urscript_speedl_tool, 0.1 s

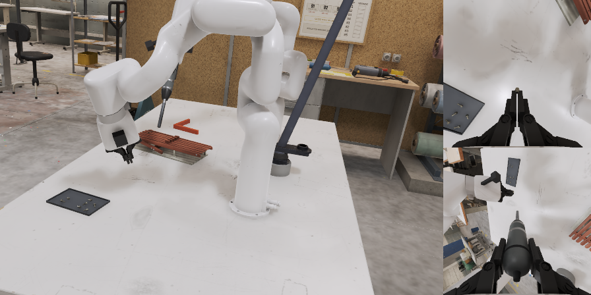R -145 239 1357, -7 76 -65, 8 65 76, 35. L -234 463 1116, 21 90 37, 90 -33 28, 2. Camera 593, 4 35 94, 99 -10 0

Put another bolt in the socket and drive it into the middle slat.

speedl(in_tool([0.000, 0.000, 0.000, 0.00, 0.00, 0.00]), a=5) # right
rq_move(198) # right
speedl(in_tool([0.031, 0.059, 0.009, -0.32, -0.03, 0.63]), a=5) # left
rq_move(255) # left
